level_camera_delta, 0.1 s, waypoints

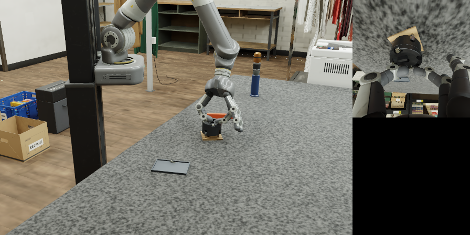R 143 511 1276, -18 88 -43, 93 0 -38, 9, tips 0 -18 158, 30 96 175, 0 15 160, -30 96 175. Base. Camera 1339, 0 36 93, 100 0 0

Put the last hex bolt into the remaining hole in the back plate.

R500488500516500494501t500500500i500516491m500500500r500516491 B500500500
